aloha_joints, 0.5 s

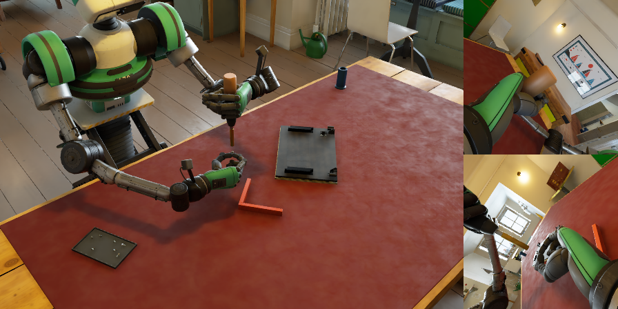R joints 50 6 -36 56 121 -63 1, 545 108 910, -57 81 9, 82 58 -2, 0, tips 18 38 106, 19 51 107, 7 44 70, -10 41 62, -22 40 56. L joints 47 17 -8 94 102 -76 40, 517 37 1107, -50 -86 0, -86 50 2, 0, tips 14 -46 121, 23 -44 124, 5 -46 123, -9 -34 66, -21 -35 66. Torso joints 206. Base. Camera 1409 -653 1720, -62 54 -58, 66 75 0
[0.820, 0.292, -0.145, 1.640, 1.774, -1.329, 0.702, 0.00, 0.014, -0.046, 0.121, 0.023, -0.044, 0.124, 0.005, -0.046, 0.123, -0.009, -0.034, 0.066, -0.021, -0.035, 0.066, 0.881, 0.109, -0.622, 0.982, 2.107, -1.107, 0.021, 0.00, 0.018, 0.038, 0.106, 0.019, 0.051, 0.107, 0.007, 0.044, 0.070, -0.010, 0.041, 0.062, -0.022, 0.040, 0.056, 0.206, 0.000, 0.000, 0.000]

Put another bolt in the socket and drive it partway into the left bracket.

[0.797, 0.292, -0.146, 1.633, 1.778, -1.337, 0.666, 0.00, 0.016, -0.065, 0.112, 0.017, -0.029, 0.115, 0.005, -0.035, 0.116, -0.009, -0.037, 0.061, -0.021, -0.039, 0.059, 0.880, 0.109, -0.622, 0.982, 2.107, -1.107, 0.020, 0.00, 0.018, 0.040, 0.105, 0.019, 0.050, 0.107, 0.007, 0.044, 0.070, -0.010, 0.041, 0.062, -0.021, 0.040, 0.057, 0.206, 0.000, 0.000, 0.000]
